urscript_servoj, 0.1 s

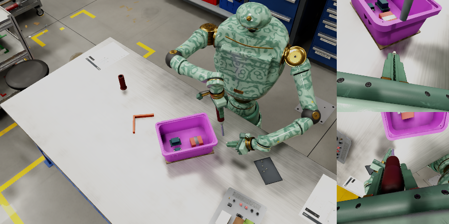R joints 103 16 -82 89 133 -108 -24, 480 3 320, 0 18 -98, -73 -68 -13, 35. L joints 46 37 -57 87 120 -64 128, 479 73 84, 0 -82 -57, -100 0 0, 2. Torso joints 323. Base. Camera 1448 302 1521, -55 -34 -76, -47 88 -6
servoj([1.7959, 0.2822, -1.4313, 1.5608, 2.3141, -1.8887, -0.4274]) # right
rq_move(175) # right
servoj([0.8115, 0.6442, -1.0028, 1.5122, 2.0920, -1.1178, 2.2257]) # left
rq_move(251) # left
set_torso([0.323])
set_base([0.000, 0.000, 0.0000])

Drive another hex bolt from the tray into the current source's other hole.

servoj([1.7277, 0.2479, -1.4176, 1.5597, 2.2313, -1.8621, -0.5160]) # right
rq_move(203) # right
servoj([0.8106, 0.6444, -1.0022, 1.5122, 2.0929, -1.1177, 2.2243]) # left
rq_move(254) # left
